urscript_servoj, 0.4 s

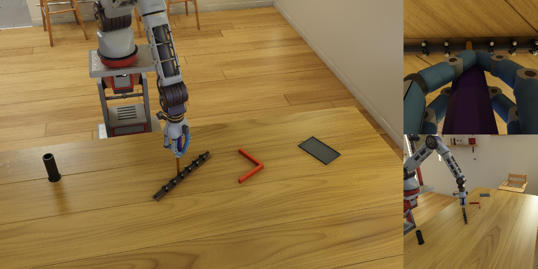R joints -17 48 104 3 28 -114, 737 165 141, 0 2 -100, -62 78 2, 0, tips 21 -1 143, 18 9 146, -18 5 144, -18 -6 145. Torso joints 531. Base. Camera 1806 4 1125, -74 17 -64, 22 98 1
servoj([-0.2918, 0.8368, 1.8163, 0.0473, 0.4921, -1.9963])
rq_move(255)
set_thumb([0.021, -0.001, 0.143])
set_index([0.018, 0.009, 0.146])
set_middle([-0.018, 0.005, 0.144])
set_ring([-0.018, -0.006, 0.145])
set_torso([0.531])
set_base([0.000, 0.000, 0.0000])

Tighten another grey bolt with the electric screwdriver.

servoj([-0.2912, 0.8469, 1.8165, 0.0525, 0.4826, -2.0011])
set_thumb([0.018, 0.017, 0.132])
set_index([0.018, -0.027, 0.122])
set_middle([-0.018, -0.023, 0.123])
set_ring([-0.018, 0.028, 0.121])
